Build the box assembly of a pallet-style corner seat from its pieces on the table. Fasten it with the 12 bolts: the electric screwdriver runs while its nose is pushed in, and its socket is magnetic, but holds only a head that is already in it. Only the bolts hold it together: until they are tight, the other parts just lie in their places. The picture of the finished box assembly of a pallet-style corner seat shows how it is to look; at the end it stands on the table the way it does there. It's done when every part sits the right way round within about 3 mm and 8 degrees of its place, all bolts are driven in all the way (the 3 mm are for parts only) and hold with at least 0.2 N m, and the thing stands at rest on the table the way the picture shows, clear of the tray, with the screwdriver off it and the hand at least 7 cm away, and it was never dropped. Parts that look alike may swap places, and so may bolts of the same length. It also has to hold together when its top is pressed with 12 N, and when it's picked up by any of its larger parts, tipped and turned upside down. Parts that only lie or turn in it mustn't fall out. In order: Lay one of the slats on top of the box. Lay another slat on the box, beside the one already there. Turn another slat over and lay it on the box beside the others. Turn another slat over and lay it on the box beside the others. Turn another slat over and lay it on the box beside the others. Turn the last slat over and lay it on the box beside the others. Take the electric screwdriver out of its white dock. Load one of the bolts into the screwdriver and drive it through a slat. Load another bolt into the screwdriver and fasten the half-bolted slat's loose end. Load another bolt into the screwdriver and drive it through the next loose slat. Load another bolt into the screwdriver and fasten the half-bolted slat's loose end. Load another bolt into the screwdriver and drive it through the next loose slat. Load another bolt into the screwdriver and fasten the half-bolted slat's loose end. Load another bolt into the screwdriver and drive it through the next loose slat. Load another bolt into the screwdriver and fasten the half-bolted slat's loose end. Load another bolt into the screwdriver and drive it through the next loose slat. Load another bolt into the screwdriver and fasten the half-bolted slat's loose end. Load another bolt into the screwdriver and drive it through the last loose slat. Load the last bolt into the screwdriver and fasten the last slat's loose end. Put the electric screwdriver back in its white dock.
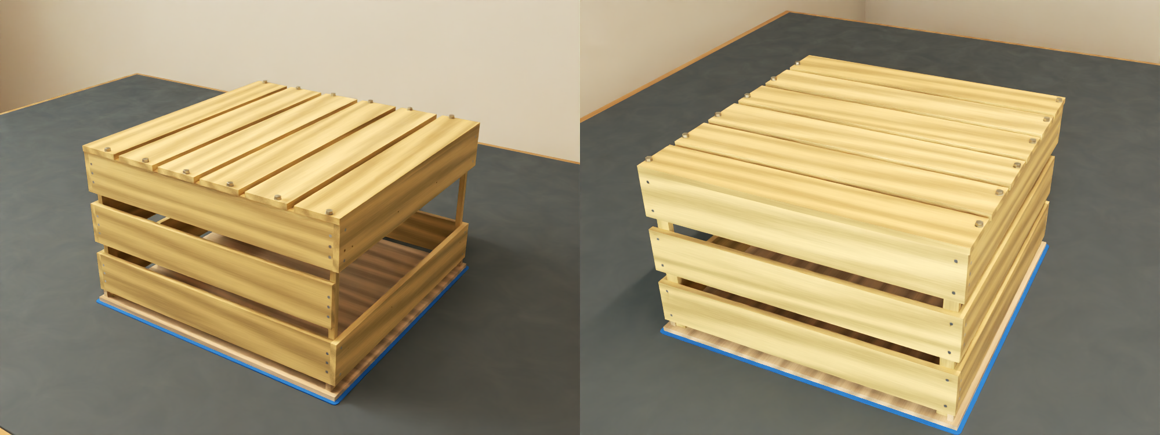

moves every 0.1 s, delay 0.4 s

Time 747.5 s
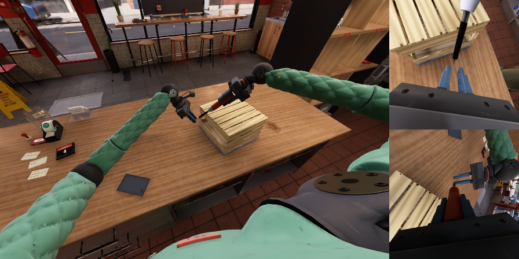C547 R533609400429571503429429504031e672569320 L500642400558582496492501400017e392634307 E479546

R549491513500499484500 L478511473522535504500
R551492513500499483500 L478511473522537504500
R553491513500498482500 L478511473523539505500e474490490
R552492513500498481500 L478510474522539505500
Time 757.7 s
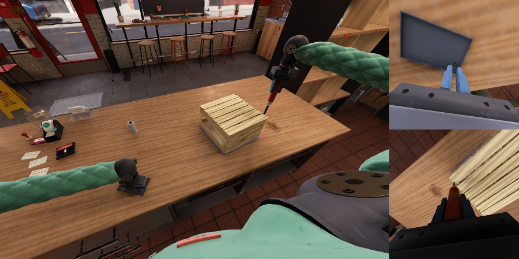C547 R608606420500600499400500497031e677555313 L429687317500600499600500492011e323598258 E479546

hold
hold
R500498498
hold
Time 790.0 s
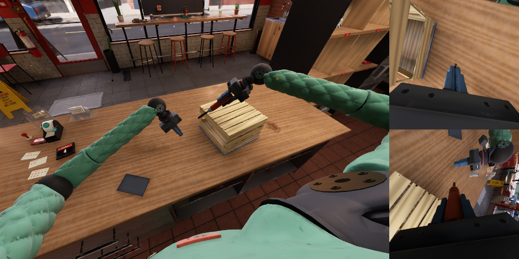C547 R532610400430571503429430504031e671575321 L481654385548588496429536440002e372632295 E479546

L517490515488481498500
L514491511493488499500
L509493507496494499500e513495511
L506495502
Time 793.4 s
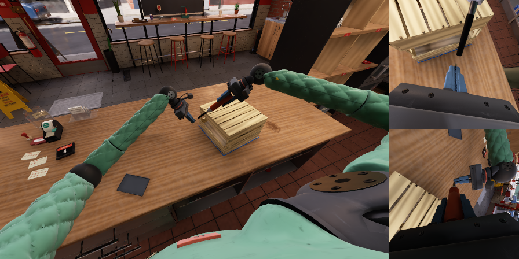C547 R531610400430571503429430504031e671575321 L498645402558581496493500400002e391634306 E479546

L505492498
L503494498
L502494498
L502495499
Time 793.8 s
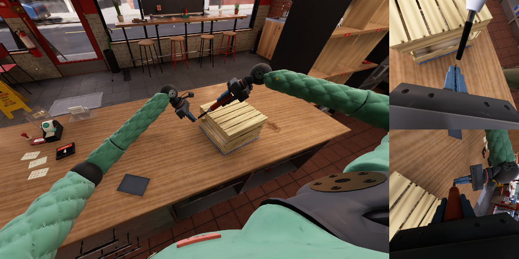C547 R531610399430571503429430504031e671575321 L499643402558581496494500400002e392633308 E479546

L503495499
L505494498
R499498498500500501500 L505493498
R498499498 L505492498
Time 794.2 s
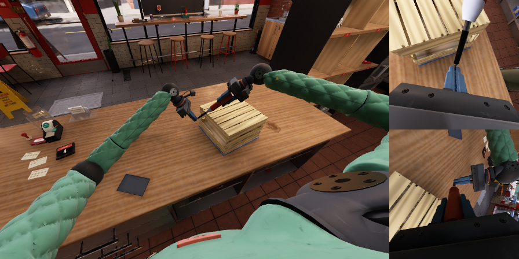C547 R531610399430571503429430504031e670576321 L501641402558581496493500400002e393633308 E479546

L504493498
hold
L501495498
L501494499
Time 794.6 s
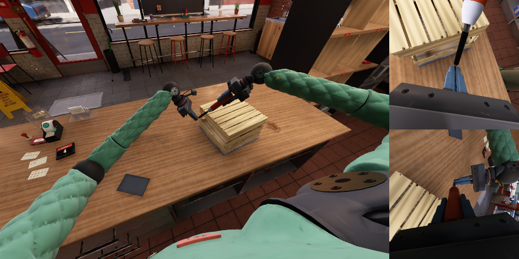C547 R532609400430571503429430504031e671575320 L502640402558582496494499400001e394632309 E479546

hold
L502495500
L502497500
L502497499
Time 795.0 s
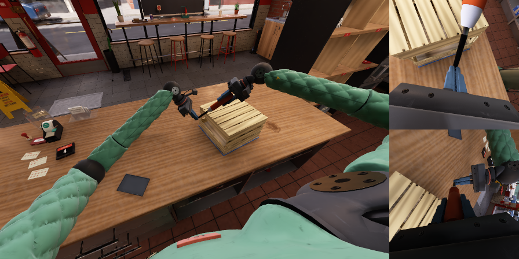C547 R532609399429571502429429504031e671575320 L503639401557582496494499400002e394632310 E479546

L502497498
hold
L500497498
L498498499
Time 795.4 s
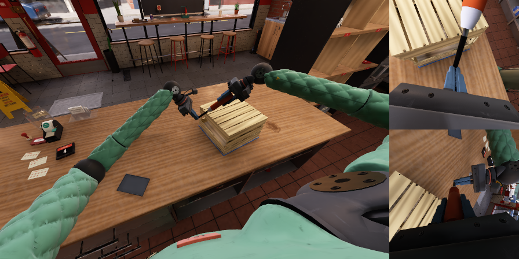C547 R532609400430571503429429504031e671574320 L503639402557582496493499400002e394631310 E479546

L497499499
L498499499
hold
hold
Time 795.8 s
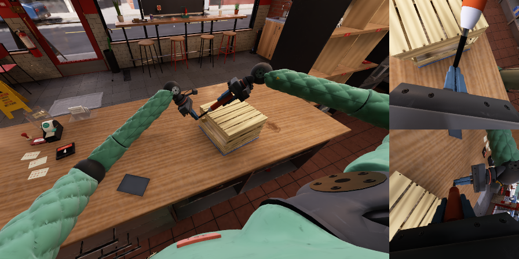C547 R532610400430571503429430504031e671575320 L503639402558582496493499400001e394632310 E479546

hold
hold
hold
hold
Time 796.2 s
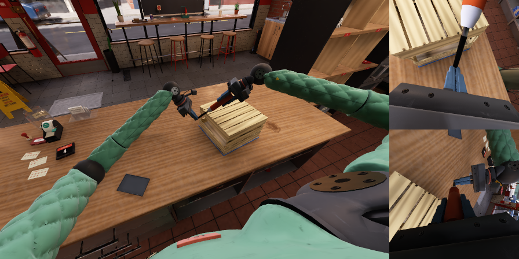C547 R531610400429571503429429504031e671575320 L503639402558581496493500400001e394632309 E479546

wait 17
L500499499500500500516
hold
hold
hold
R500497499
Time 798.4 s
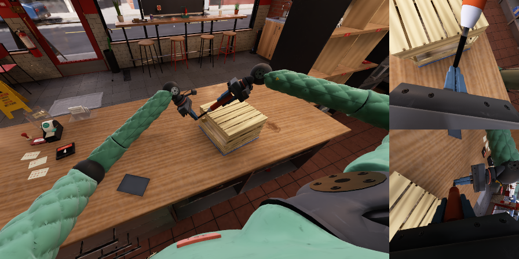C547 R531610400429571503429429504031e671575320 L503639402558581496493500400001e394632309 E479546

R501496499 L496501498
R502495498 L493504499
R505493497501500499500 L486502499
R507490496501500497500 L479497499
R510487492501498493500 L480494497
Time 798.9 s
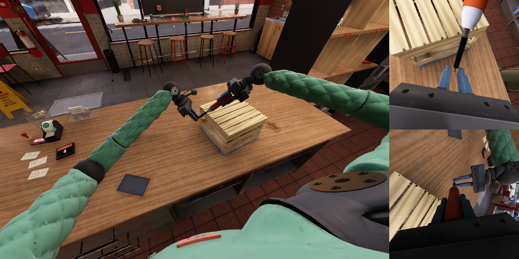C547 R531610399429571502429429504031e671575321 L503640402558581496493499400017e394632309 E479546

R512485488502496488500 L485492494
R514486484503494482500 L482490488500500501500
R513488481503493477500 L474488483500500502500e480495492
R512487478502491473500 L463488477500500503500
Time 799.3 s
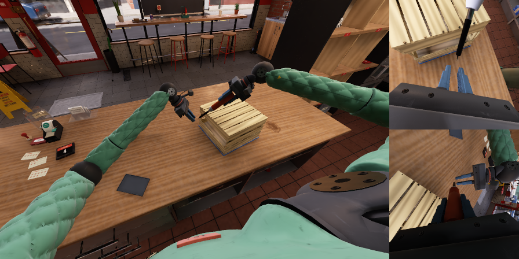C547 R533608399431572503428431503031e671572320 L497641402558581496494500400017e390632307 E479546

R510487476502491472500 L457487474501500504540
R508490475501491473500 L454489472500500505540
R508493476500492476500 L453490471500500506540
R506497479500493482500 L453491470500500507539
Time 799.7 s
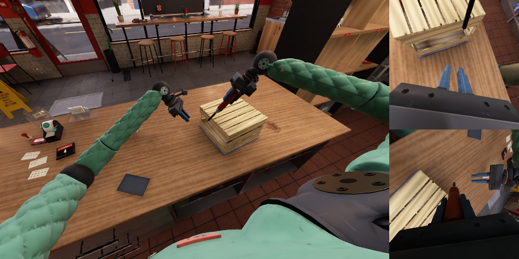C547 R539604393451587501413451495031e670572322 L489637398557582496494500400017e383632304 E479546

R504498482500495488500 L454490471500501506500
R502499487500497493500e493500509 L452490470500501506500e465487477
R501500492 L453492470500500507500
Re499497503 L453493471500500507500
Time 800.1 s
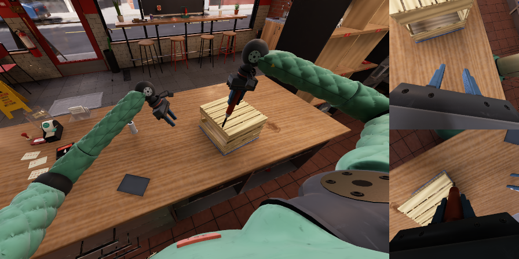C547 R544600384488599499402488482030e662580334 L470633387551586497494500400053e368629294 E479546

L452493470500500506500
L452494470500500506500e471486470
L452493471500500507500
L452493471500501507500
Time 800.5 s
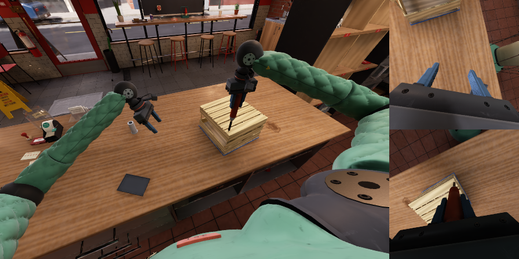C547 R546601379500600499403500477031e660579337 L451630375542591498494500400070e353624283 E479546

L452494471500501506500
L452494471500500506500
L452495471500500507500
R499498498500500499500 L452495471500500507500
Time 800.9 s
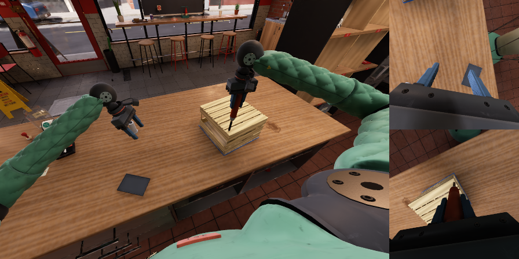C547 R546601379500600499403499477031e661577336 L431627362533594498494500400070e339619269 E479546

L453494471500500506500
L452494470500500506500
R500497499 L452493470500500506500
L452494471500500506500
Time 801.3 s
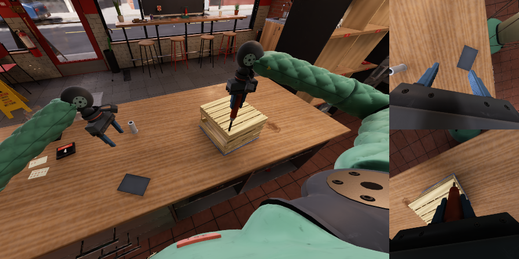C547 R546601379500600499403499477031e661577336 L413626352526597498494500400070e328612252 E479546

L453495471500500507500
L451495471500500507500
L453495472501500506500
L456495473501500506500e491475462
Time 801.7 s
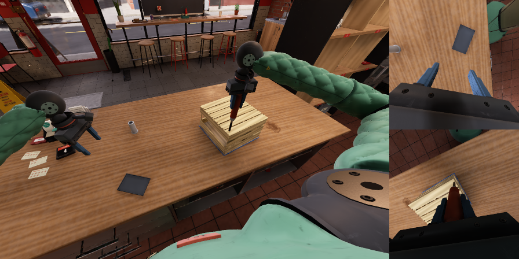C547 R546601379500600499403500477031e661577337 L390623338515599499494500400070e319603234 E479546

L462496476500500505500
L473497483500500504500
L483498488500500503500
L492498493
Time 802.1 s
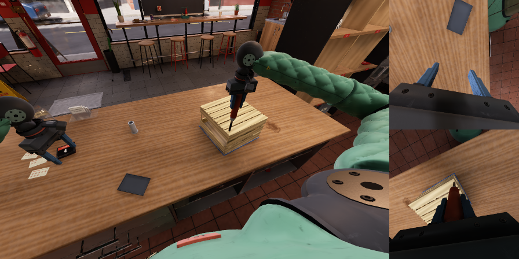C547 R546601380500600499403500477031e661577337 L370622327506600500494500400070e313593214 E479546

hold
hold
hold
L500499499
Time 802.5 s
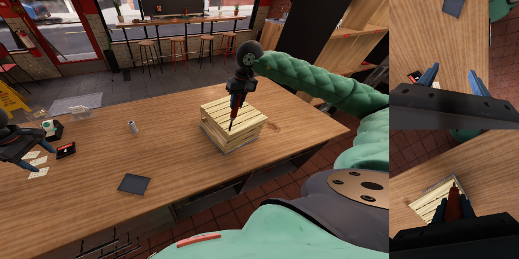C547 R546600380501600499403500477031e661577338 L357620319500600500494500400070e311584202 E479546

hold
hold
hold
hold
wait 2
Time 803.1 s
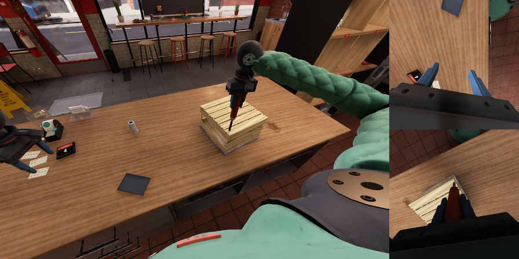C547 R546601380501600499403500477031e661577338 L357620319500600500494500400070e311583201 E479546

hold
hold
hold
hold
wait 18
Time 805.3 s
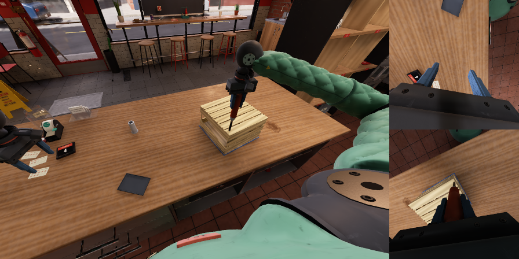C547 R546601380501600499403500477031e661577338 L357620319500600500494500400070e311583201 E479546

hold
hold
hold
hold
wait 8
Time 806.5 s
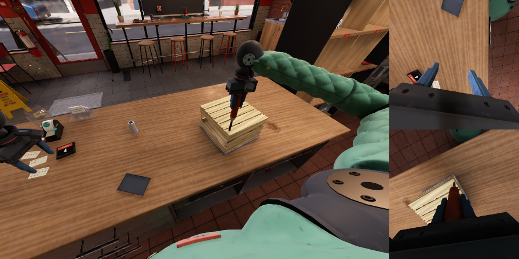C547 R546601380501600499403500477031e661577338 L357620319500600500494500400070e311583201 E479546

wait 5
R500499498
R500501497
R501502497
R501502497
R501502497
R501502498
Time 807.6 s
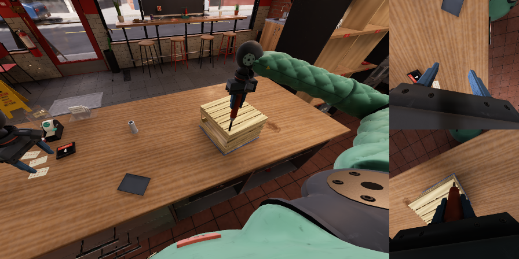C547 R546601380501600499403500477031e661577338 L357620319500600500494500400070e311583201 E479546

R500501499
R500501499
hold
R501499498
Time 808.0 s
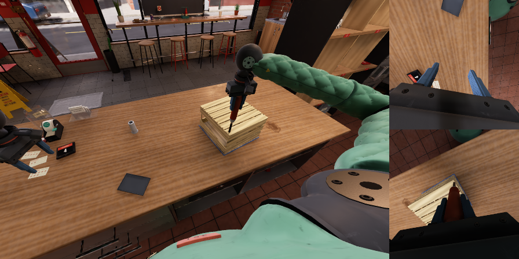C547 R546603379501600499403500477031e662577337 L357620319500600500494500400070e311583201 E479546

R502499498
R502498499
R501498500
R500499501
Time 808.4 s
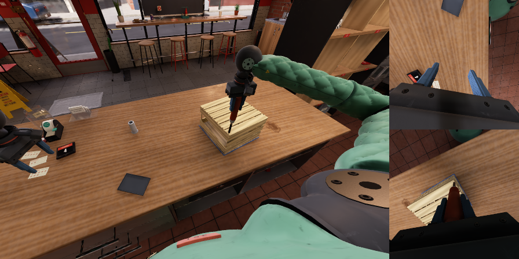C547 R546604379500600499403500477031e662577337 L357620319500600500494500400070e311583201 E479546

R499499500
R499498499
R499498498
R500497497
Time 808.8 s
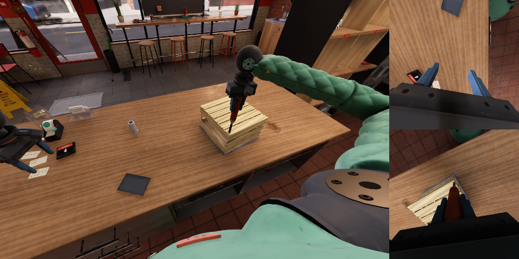C547 R547604379501600499403500477031e662577336 L357620319500600500494500400070e311583201 E479546

R501498497
hold
R502499498
R502499499
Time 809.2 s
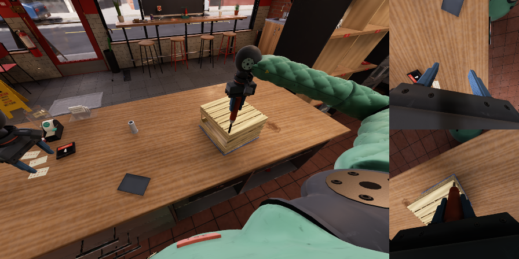C547 R546604379501600499403501477031e662578337 L357620319500600500494500400070e311583201 E479546

R501499500
R499499500
hold
hold
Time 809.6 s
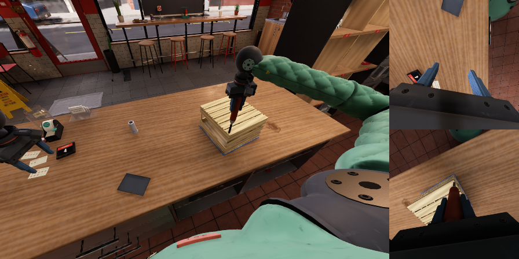C547 R547604379500600500403500477031e662577336 L357620319500600500494500400070e311583201 E479546

R500499499
hold
R501499498
R501499498
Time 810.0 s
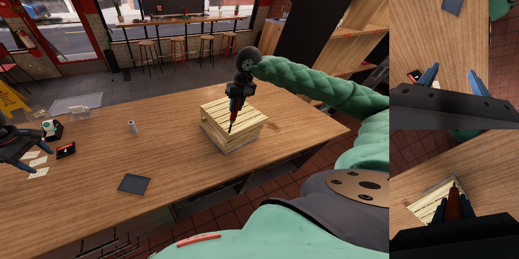C547 R546605379501600499403500477031e662578337 L357620319500600500494500400070e311583201 E479546

hold
R500499499
hold
hold
